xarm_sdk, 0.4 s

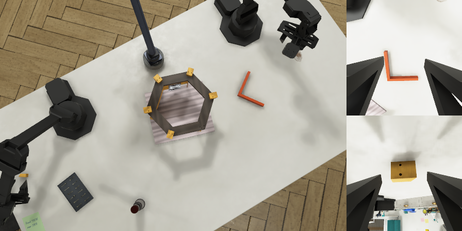R 215 -799 38, -61 37 -70, -52 -85 0, 49. L 309 469 269, -1 -1 -100, 87 50 -1, 44. Camera 515 -192 1414, -16 10 -98, 50 87 0
right.set_servo_cartesian([214.8, -799.1, 38.5, 179.8, 45.5, -31.6])
right.set_gripper_position(636)
left.set_servo_cartesian([308.8, 469.2, 268.6, -179.4, 0.2, 120.0])
left.set_gripper_position(568)

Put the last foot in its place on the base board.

right.set_servo_cartesian([198.7, -788.8, 22.3, 180.0, 45.4, -31.7])
right.set_gripper_position(563)
left.set_servo_cartesian([308.9, 469.1, 268.4, -179.4, 0.2, 120.0])
left.set_gripper_position(566)
